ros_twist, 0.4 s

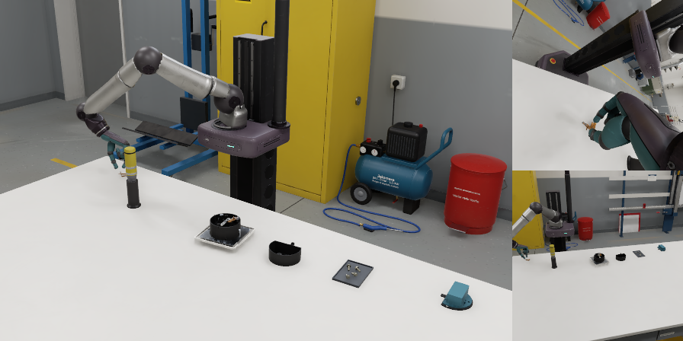R 373 -290 37, 26 28 -92, -81 58 -6, 5, tips 15 33 125, 16 61 125, 6 44 74, -10 40 66, -21 39 59. Base. Camera 1722 1357 880, -74 -55 -38, -60 80 1

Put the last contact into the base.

twist: {linear: {x: -0.001, y: 0.000, z: -0.033}, angular: {x: -0.02, y: 0.01, z: -0.01}}
gripper: {position: 0.004}
thumb: {thumb_x: 0.000, thumb_y: 0.000, thumb_z: 0.000}
index: {index_x: 0.000, index_y: 0.000, index_z: 0.000}
middle: {middle_x: 0.000, middle_y: 0.000, middle_z: 0.000}
ring: {ring_x: 0.000, ring_y: 0.000, ring_z: 0.000}
little: {little_x: 0.000, little_y: 0.000, little_z: 0.000}
cmd_vel: {linear: {x: 0.000, y: 0.000}, angular: {z: 0.000}}
